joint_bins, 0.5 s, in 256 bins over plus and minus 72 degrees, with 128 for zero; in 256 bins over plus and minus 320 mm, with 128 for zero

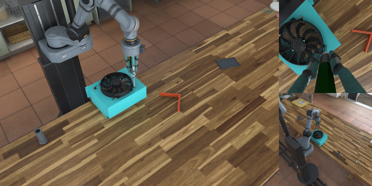R joints -33 12 25 97 -19 68 -1, 535 218 265, 1 -1 -100, -7 100 -1, 28. Torso joints 790. Base. Camera 1435 -365 1205, -57 39 -72, 60 80 -4

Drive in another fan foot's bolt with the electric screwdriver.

128 128 128 129 128 127 128 3 128 128 128 128
